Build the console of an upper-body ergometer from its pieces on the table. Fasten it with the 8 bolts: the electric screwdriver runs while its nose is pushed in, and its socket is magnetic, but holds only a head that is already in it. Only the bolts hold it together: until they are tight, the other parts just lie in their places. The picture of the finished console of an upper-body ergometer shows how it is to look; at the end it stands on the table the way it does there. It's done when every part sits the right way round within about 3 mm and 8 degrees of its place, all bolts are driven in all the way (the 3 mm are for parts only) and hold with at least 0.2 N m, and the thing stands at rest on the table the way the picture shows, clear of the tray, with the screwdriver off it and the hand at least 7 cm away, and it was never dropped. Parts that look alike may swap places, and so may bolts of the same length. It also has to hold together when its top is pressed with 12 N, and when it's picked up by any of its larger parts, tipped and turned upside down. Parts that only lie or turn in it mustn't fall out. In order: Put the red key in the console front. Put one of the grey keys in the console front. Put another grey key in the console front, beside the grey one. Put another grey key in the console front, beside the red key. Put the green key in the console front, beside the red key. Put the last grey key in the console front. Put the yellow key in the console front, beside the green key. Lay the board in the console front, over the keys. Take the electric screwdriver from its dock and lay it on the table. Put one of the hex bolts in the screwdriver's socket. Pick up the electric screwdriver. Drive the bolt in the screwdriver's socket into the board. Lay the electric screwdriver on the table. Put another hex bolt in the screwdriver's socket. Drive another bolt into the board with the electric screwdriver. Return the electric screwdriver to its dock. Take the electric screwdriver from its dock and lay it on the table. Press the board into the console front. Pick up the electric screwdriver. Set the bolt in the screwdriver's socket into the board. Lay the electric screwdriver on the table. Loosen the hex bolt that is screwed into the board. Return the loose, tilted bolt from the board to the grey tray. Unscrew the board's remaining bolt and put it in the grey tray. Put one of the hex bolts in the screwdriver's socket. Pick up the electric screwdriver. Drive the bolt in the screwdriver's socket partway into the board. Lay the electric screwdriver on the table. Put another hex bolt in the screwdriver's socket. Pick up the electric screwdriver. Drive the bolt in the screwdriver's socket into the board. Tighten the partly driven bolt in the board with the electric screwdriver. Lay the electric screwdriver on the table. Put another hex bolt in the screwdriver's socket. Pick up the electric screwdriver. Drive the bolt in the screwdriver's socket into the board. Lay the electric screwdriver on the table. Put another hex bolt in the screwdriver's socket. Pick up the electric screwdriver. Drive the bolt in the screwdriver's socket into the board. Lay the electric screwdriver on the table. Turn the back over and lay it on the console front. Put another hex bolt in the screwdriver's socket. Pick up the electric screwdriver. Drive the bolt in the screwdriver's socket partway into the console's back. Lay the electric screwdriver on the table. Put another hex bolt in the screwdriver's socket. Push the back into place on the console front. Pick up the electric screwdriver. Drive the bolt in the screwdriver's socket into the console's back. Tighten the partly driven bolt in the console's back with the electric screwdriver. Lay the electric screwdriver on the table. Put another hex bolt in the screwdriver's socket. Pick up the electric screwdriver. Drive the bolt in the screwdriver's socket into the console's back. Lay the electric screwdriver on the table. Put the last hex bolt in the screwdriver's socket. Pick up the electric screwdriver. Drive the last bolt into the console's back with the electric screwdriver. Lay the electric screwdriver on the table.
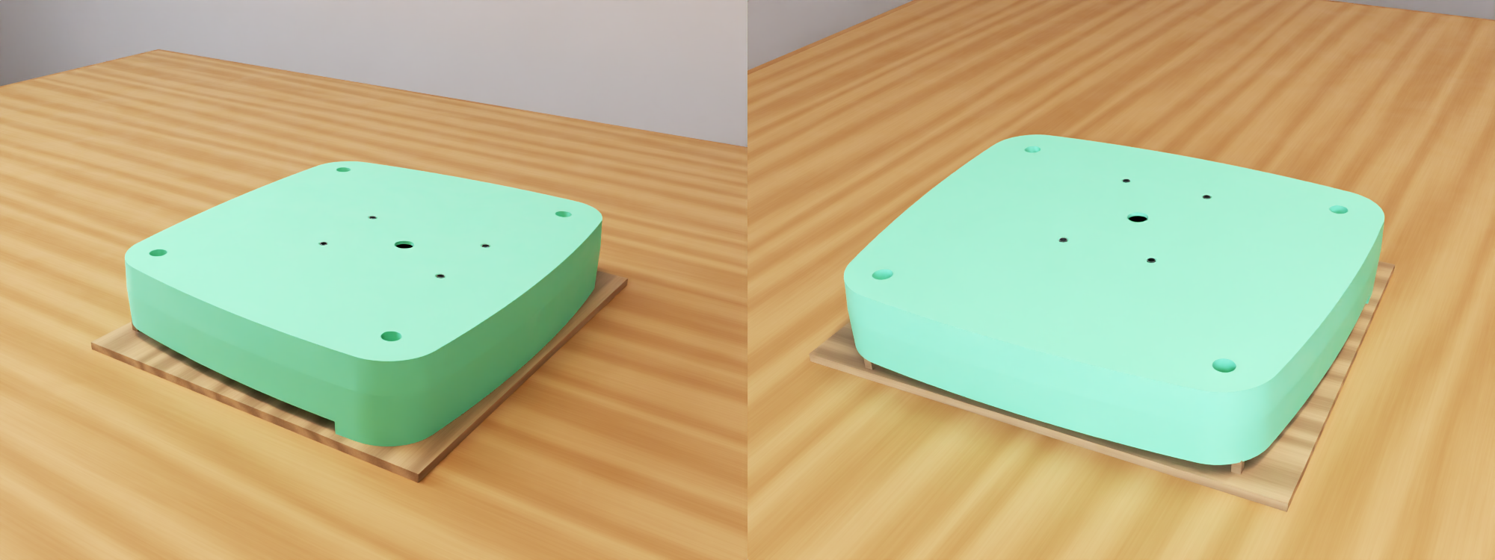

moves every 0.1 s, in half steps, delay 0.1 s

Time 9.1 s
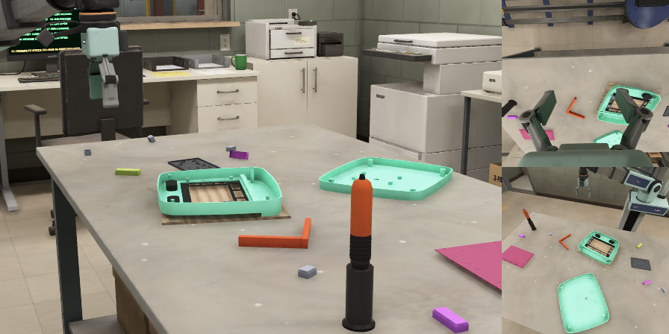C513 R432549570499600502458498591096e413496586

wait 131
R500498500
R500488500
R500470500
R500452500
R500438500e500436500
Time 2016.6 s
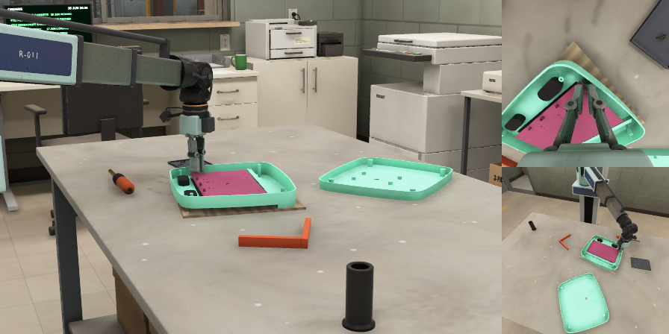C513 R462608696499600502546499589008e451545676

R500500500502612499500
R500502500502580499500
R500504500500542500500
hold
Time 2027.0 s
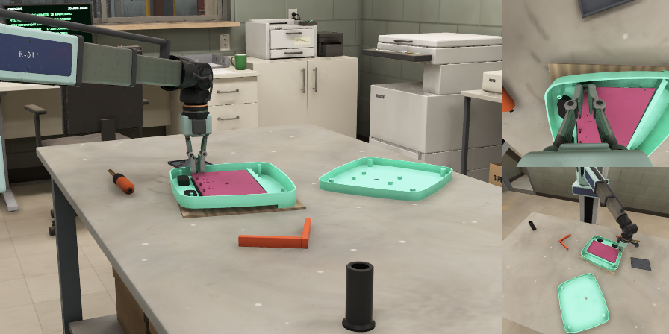C513 R462609697501600501596499529008e451545676

R500500500500500500497
hold
hold
hold
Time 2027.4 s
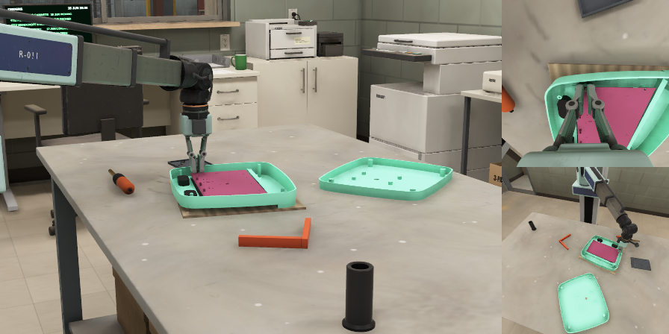C513 R462609697501600501596499529005e451545676

R500502500500500500497
hold
hold
hold
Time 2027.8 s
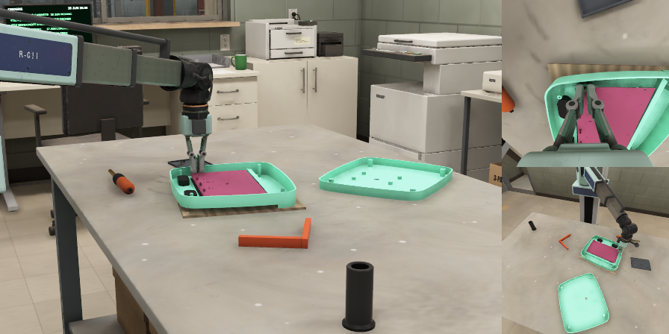C513 R462609697501600502596499529005e451545676

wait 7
R500502500500494500500
R500502500500464500500
R500502500498426501500
R500502500498396501500
R500502500498384501500
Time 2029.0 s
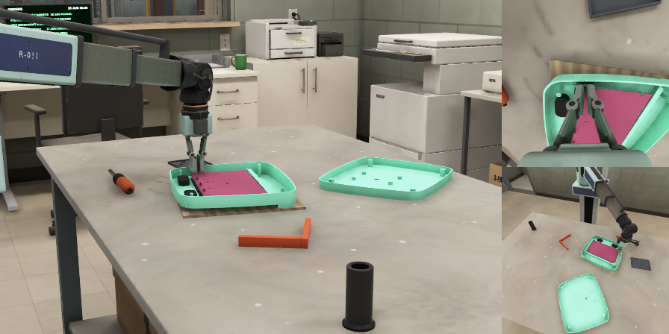C513 R462609696501600502589499546005e451545676

R498502501498380501500
R498502501498380501500
R498502501498380501500
R499502498498380501500
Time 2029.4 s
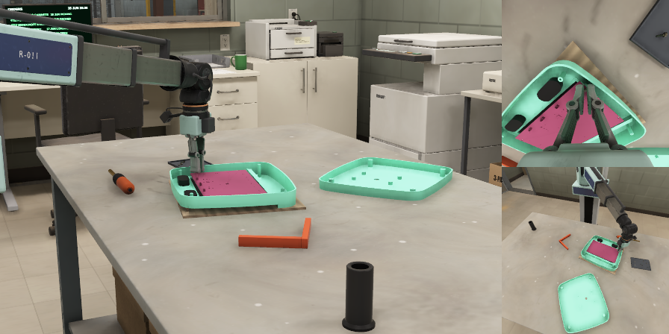C513 R462609696500600502539498592005e451545676

R499502498498378501500
R500502500496378501500
R499502498496380501500
R499502498496380501500
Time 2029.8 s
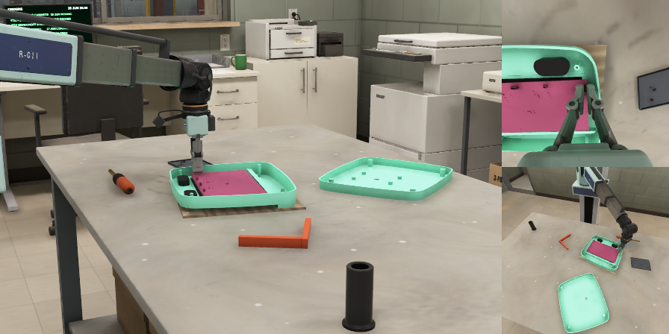C513 R463608695499600502477498597005e451545676

R499502498498380501500
R499504498498380501500
R499504498498380501500
R499504498496380501500
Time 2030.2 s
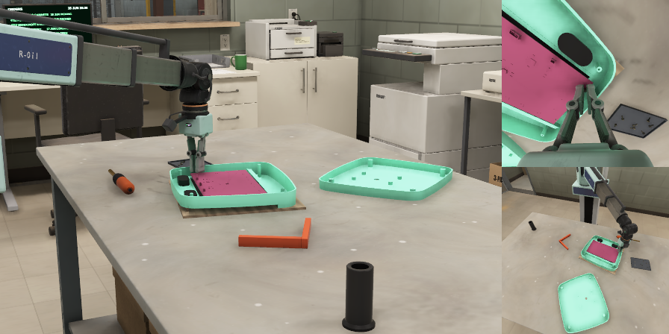C513 R464608695499600500414499550005e451545676

R499504498496380501500
R499502498496380501500
R499502498498380501500
R499502498498380501500
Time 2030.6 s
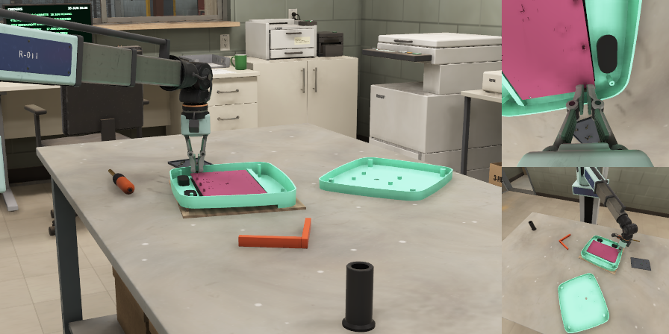C513 R464608696499600499402499481005e451545676

R501502497498380501500
R501502497498380501500
R501502497498380501500
R502502499497380499500
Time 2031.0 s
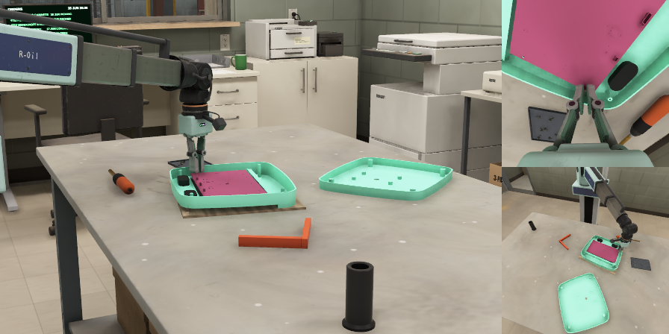C513 R464608697500600499438499421005e451545676

R502502499497380499500
R502500499497380499500
R502502499498380501500
R502502499498384501500
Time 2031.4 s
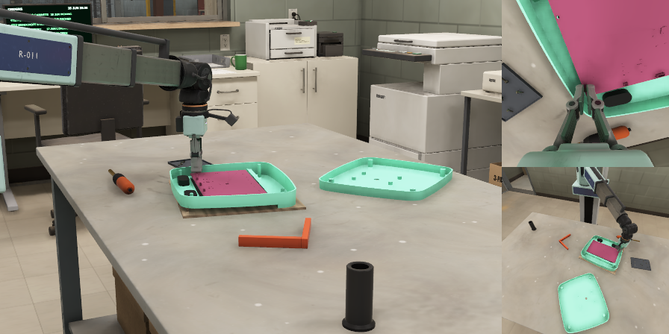C513 R464608697501600499496499400005e451545676

R502502499498416501500
R502502499500454500500
hold
hold
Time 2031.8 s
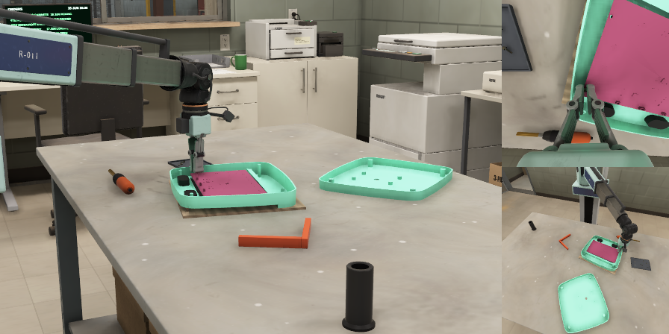C513 R463608698501600499554499416005e451545676

hold
hold
hold
hold
hold
hold
hold
hold
R501500502
hold
R500498500
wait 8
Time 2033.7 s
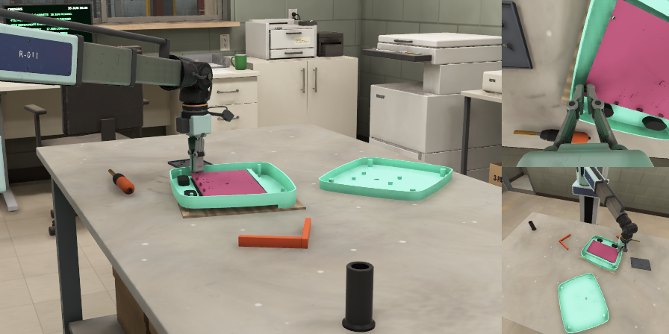C513 R463608698502600500557499418005e451545676

hold
hold
hold
R500500500500500500503
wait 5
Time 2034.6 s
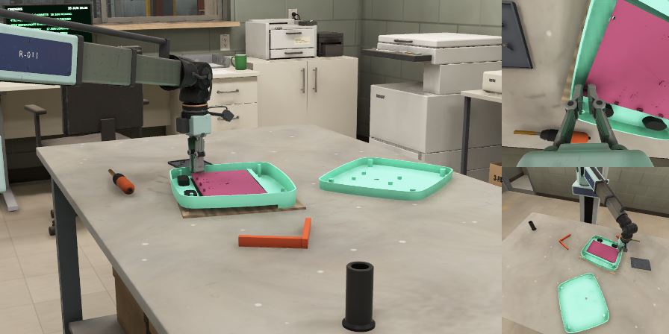C513 R463608698502600500557499418008e451545676

R500500500500512500500
R500500500500548500500
R500500500500584500500
R500500500500608500500
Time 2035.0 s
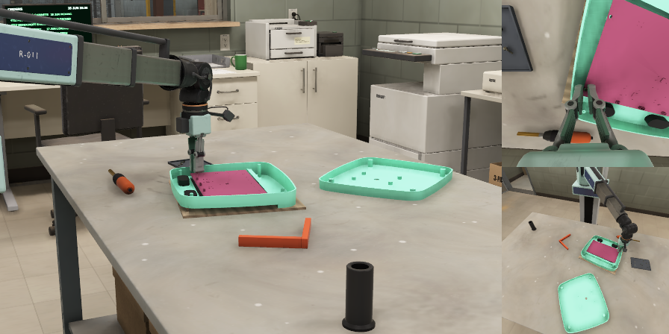C513 R463608698501600500550499413008e451545676

R500498500502616499500
R500498500502620499500
R500500500501620497500
R500500500502620499500
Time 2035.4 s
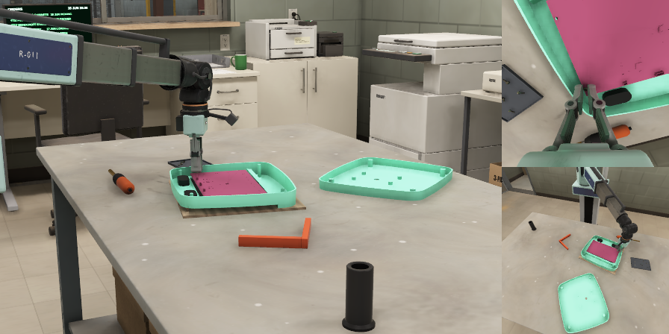C513 R464608697501600499485499401008e451545676

R500500500502620499500
R500500500502620499500
R500500500500620500500
R500500500500620500500
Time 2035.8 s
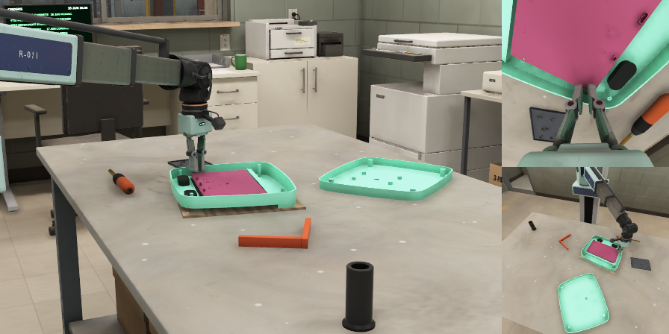C513 R465608696500600499424499435008e451545676

R500500500502620499500
R500500500502620499500
R500502500502620499500
R500502500502620499500
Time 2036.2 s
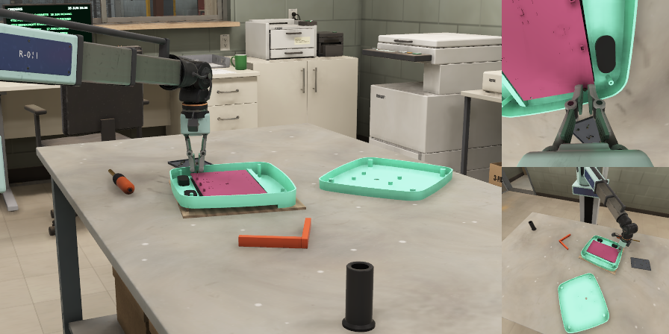C513 R464608695499600499400499501008e451545676

R500502500502620499500
R500502500502620499500
R501500502502620499500
R501500502502620499500
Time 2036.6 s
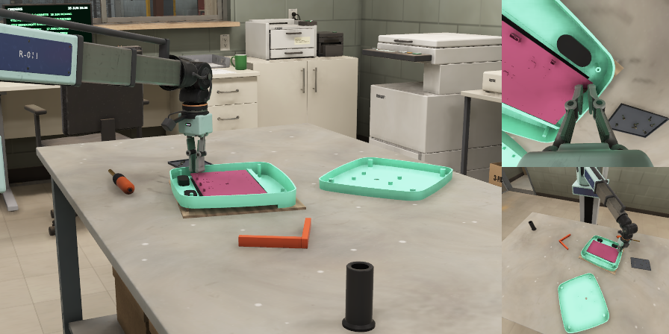C513 R463608695498600500426499567008e451545676

R500498500502620499500
R500498500502620499500
R500498500502620499500
R500500500502620499500
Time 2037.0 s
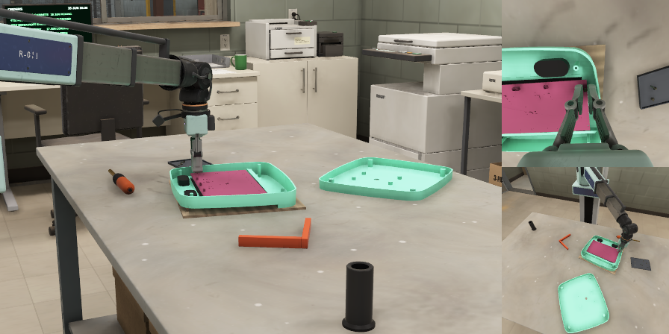C513 R462608695499600501488499599008e451545676

R502500499502620499500
R500500500502620499500
R500500500502620499500
R500500500502620499500
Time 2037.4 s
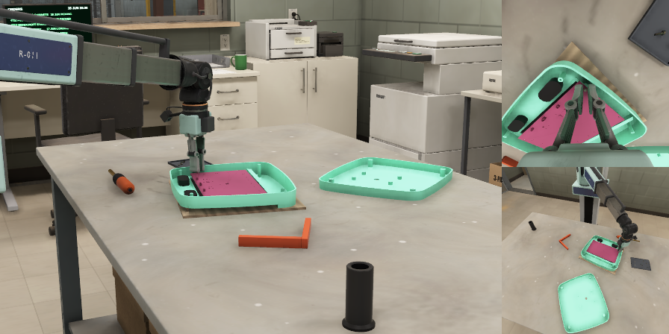C513 R462608696500600502556498583008e451545676

R500500500502608499500
R500502500500572500500
hold
R500504500500510500500
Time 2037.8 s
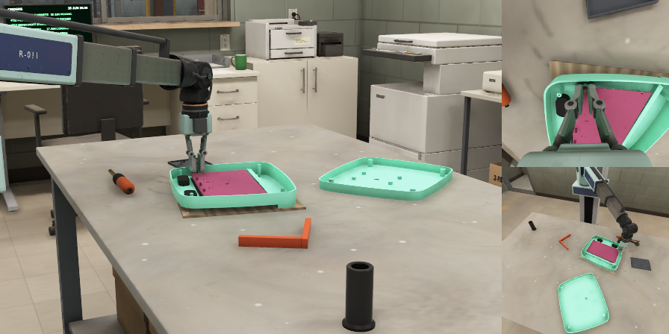C513 R462608697501600501594499533008e451545676

R500502500500502500503
R500502500500500500503
R500500500500500500503
R500500500500500500497
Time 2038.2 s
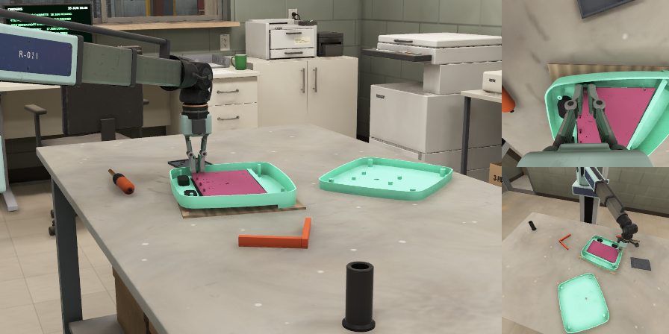C513 R462609697501600501596499529010e451545676

hold
hold
hold
hold
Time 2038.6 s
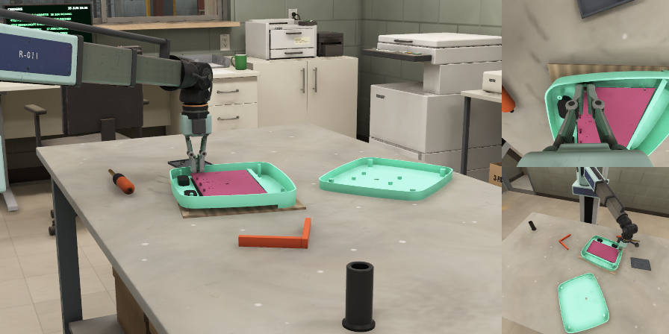C513 R462608697501600501596499529006e451545676

R500500500500500500497
hold
hold
hold
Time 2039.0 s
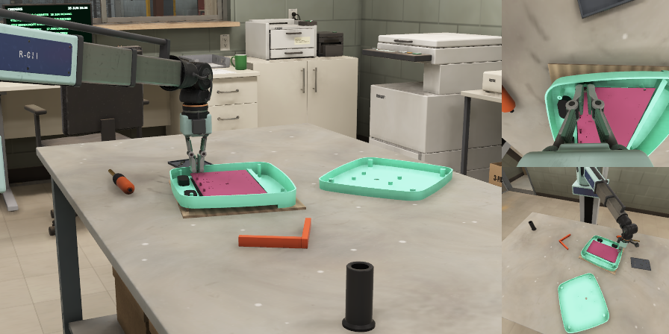C513 R462608697501600501596499529005e451545676

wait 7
R500500500500498500500
R500500500500470500500
R500500500500432500500
R500502500498400501500
R500502500498386501500
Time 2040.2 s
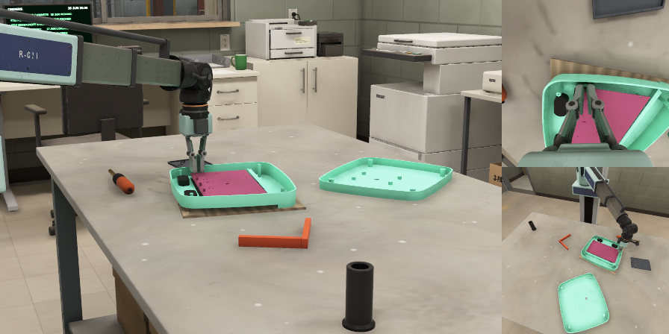C513 R462608697501600502586499550005e451545676

R500502500498382501500
R500502500499380503500
R500502500499380503500
R499502498498380501500
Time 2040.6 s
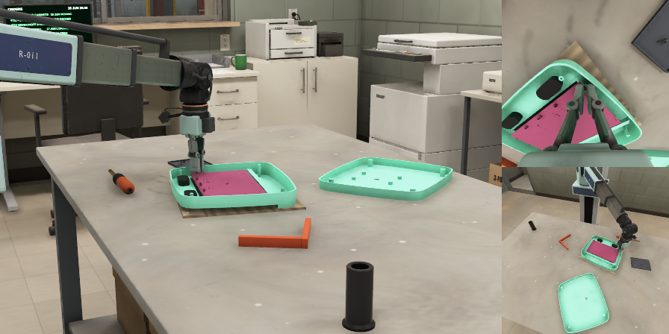C513 R462608696499600502533499594005e451545676

R499502498498380501500
R499502498498380501500
R499502498498380501500
R499502498498380501500
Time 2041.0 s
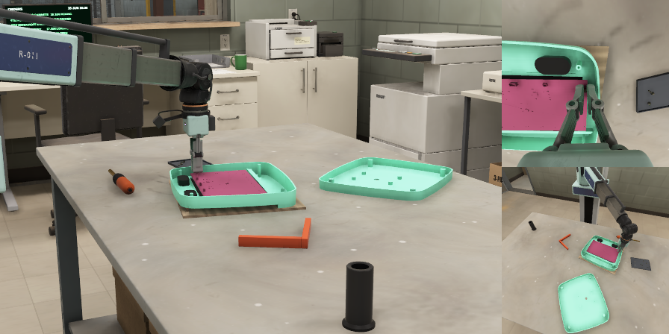C513 R463608695499600501463498593005e451545676

R499502498498380501500
R499502498496380501500
R499502498496380501500
R499502498496380501500
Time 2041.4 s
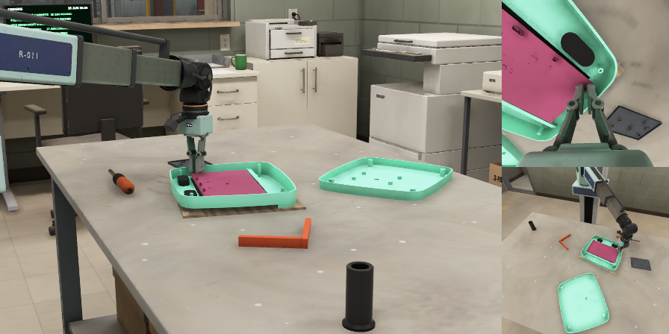C513 R464608695498600500415498553005e451545676

R499502498498380501500
R499502498498380501500
R500502500498380501500
R500502500498380501500
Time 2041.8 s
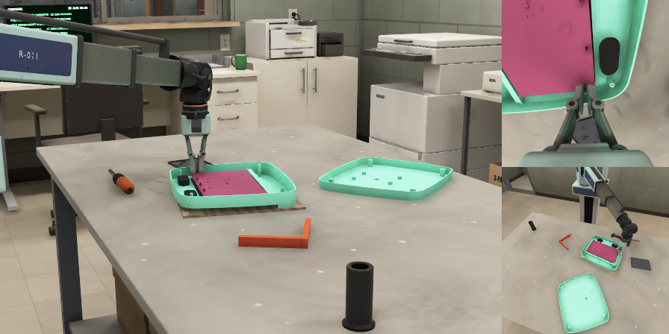C513 R465608696499600499403499475005e451545676

R500502500498380501500
R498502501498382501500
R498502501498382501500
R500502500498380501500
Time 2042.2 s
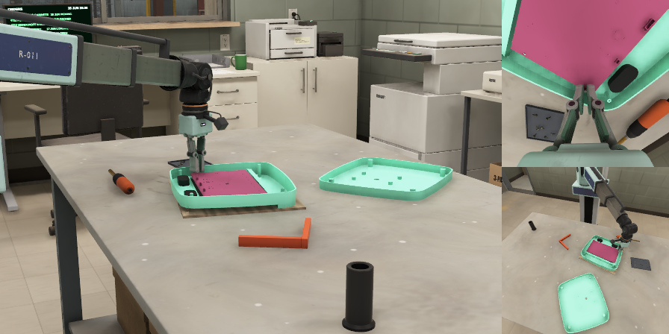C513 R465608697500600498443499418005e451545676

R499502498498380501500
R499502498498380501500
R499502498498380501500
R500502500498382501500
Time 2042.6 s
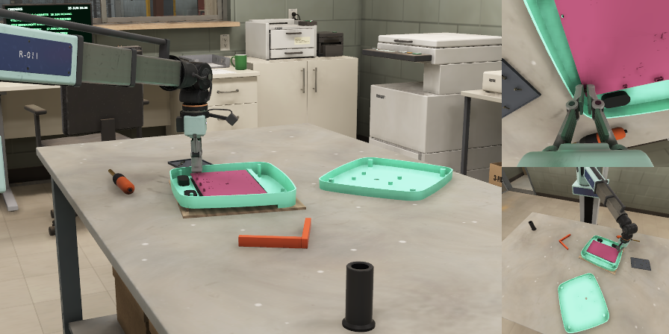C513 R464608698501600499511499401005e451545676

R500502500498408501500
R500502500498448501500
hold
hold
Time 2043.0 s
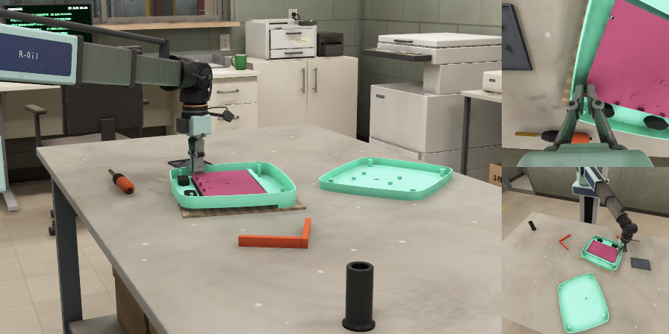C513 R463608698502600500555499417005e451545676

hold
R499502498500500500500
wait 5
R500500500
hold
R500498500
hold
hold
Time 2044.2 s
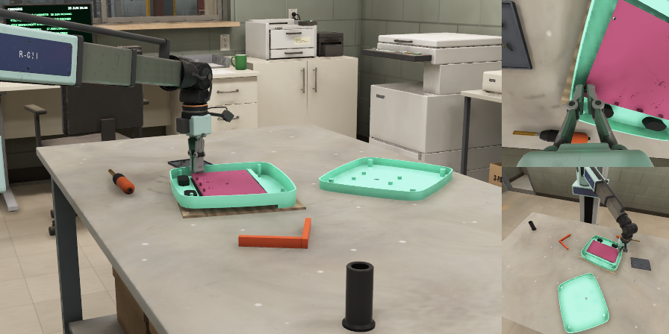C513 R463608698502600499557499418005e451545676

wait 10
R500500500500500500503
hold
hold
hold
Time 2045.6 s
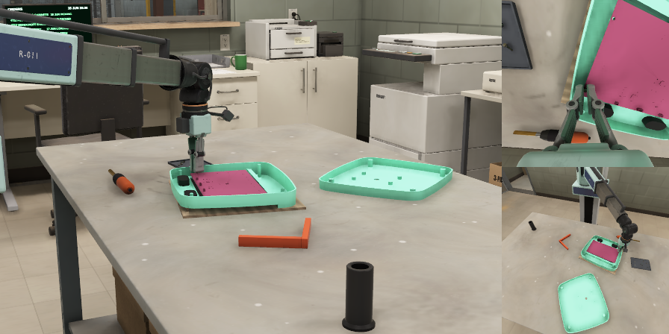C513 R463608698502600499557499418009e451545676

hold
hold
R500500500500508500500
R500498500500544500500
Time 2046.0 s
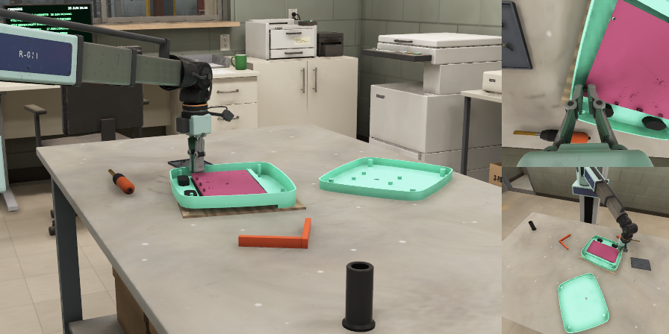C513 R463608698502600499557499418008e451545676

R500498500502582499500
R500498500502608499500
R500500500502616499500
R500502500502618499500
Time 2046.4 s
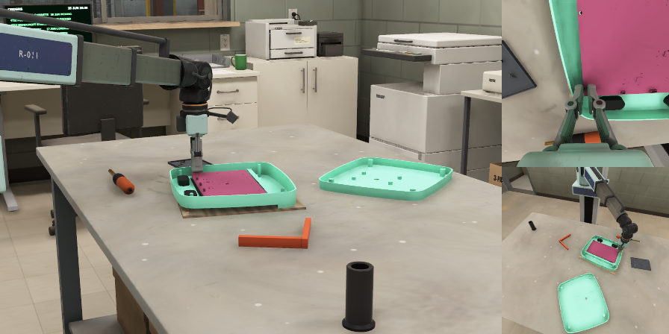C513 R464608698501600499522499403008e451545676

R500502500502620499500
R500502500502620499500
R500500500502620499500
R500500500502620499500
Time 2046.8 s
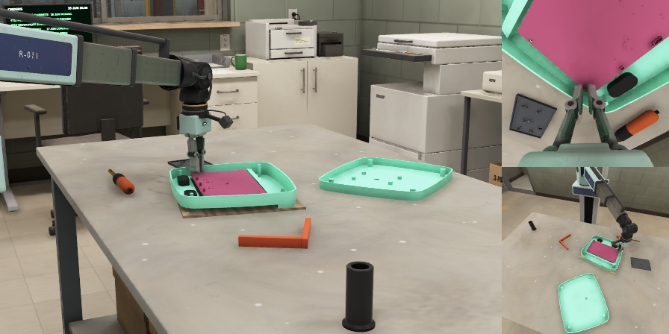C513 R464608697500600499453499412008e451545676

R500500500500620500500
R500500500500620500500
R501500502502620499500
R501500502502620499500
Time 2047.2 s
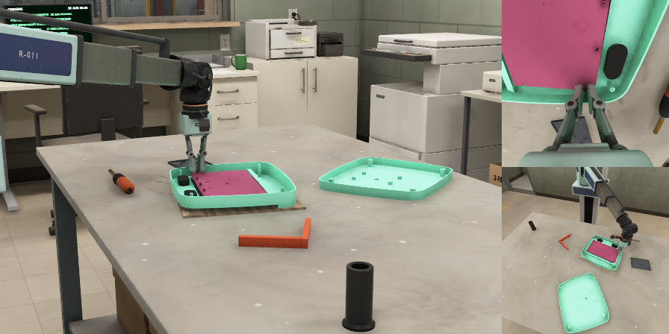C513 R464608696499600498404498473008e451545676

R500500500502620499500
R500500500502620499500
R500500500502620499500
R500498500502620499500
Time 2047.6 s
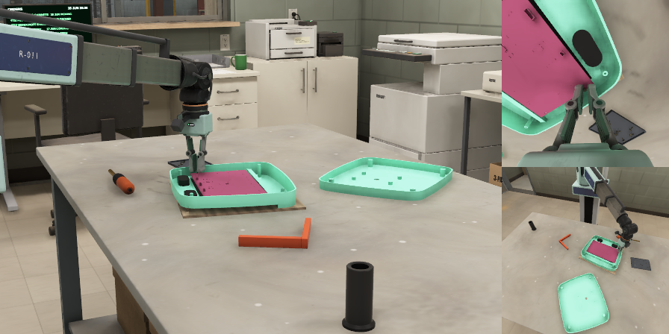C513 R464608695498600500410499543008e451545676

R500498500502620499500
R500500500502620499500
R499500498500620500500
R502500499502620499500
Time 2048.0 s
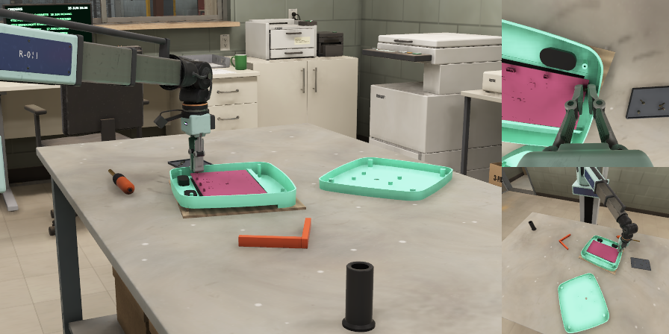C513 R463608695499600501460499592008e451545676

R502500499502620499500
R500500500502620499500
R500500500502620499500
R500500500502620499500
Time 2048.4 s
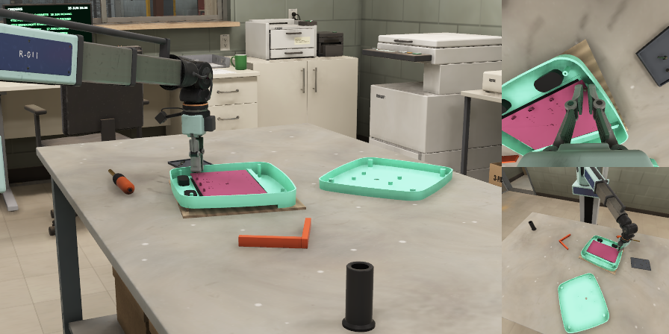C513 R462608696499600502531499595008e451545676

R500500500502620499500
R500500500502620499500
R500500500502610499500
R500502500500576500500
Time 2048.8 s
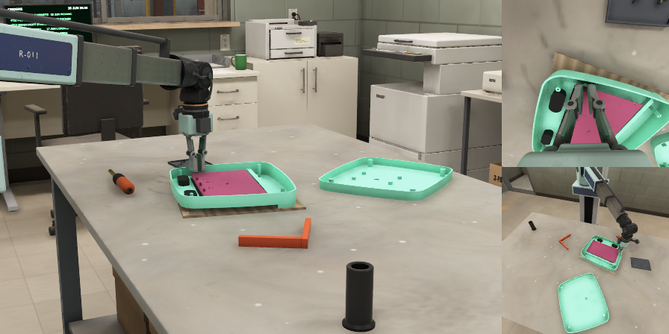C513 R462608697501600502586499552008e451545676

R499504498500538500500
hold
R500502500500502500503
R500500500500500500503
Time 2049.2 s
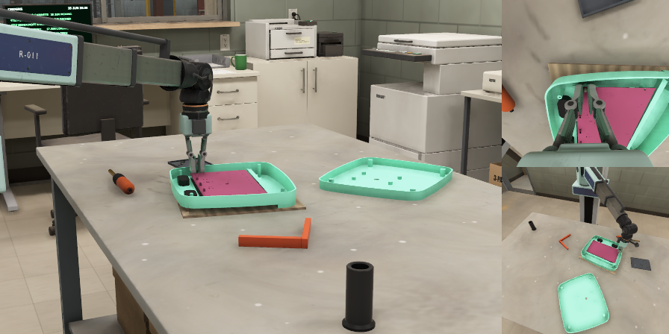C513 R462608697501600501596499529008e451545676

R501500502500500500503
R500500500500500500494
hold
hold
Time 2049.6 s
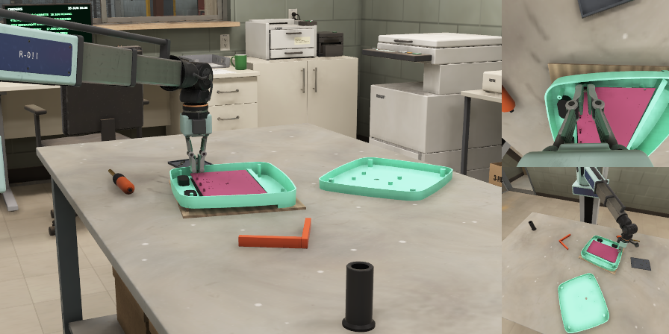C513 R462609697501600501596499529005e451545676

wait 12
R500500500500478500500
R500502500500440500500
R500502500498406501500
R500500500498388501500
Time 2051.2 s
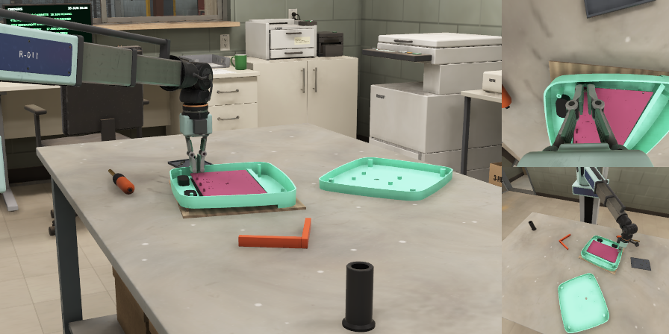C513 R462609697501600502591499541005e451545676

R500500500498382501500
R500500500498380501500
R500500500498380501500
R500500500498380501500
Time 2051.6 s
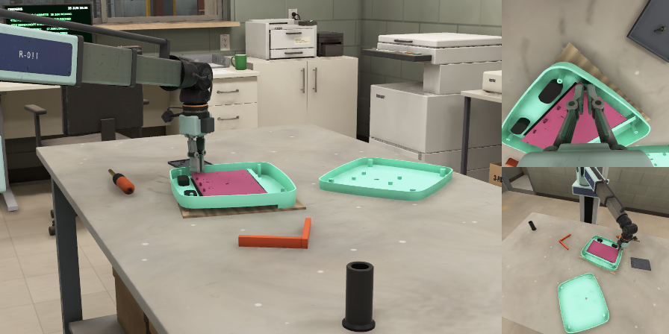C513 R462608696500600502545499589005e451545676

R500500500498380501500
R500500500498380501500
R500500500498380501500
R500500500498380501500
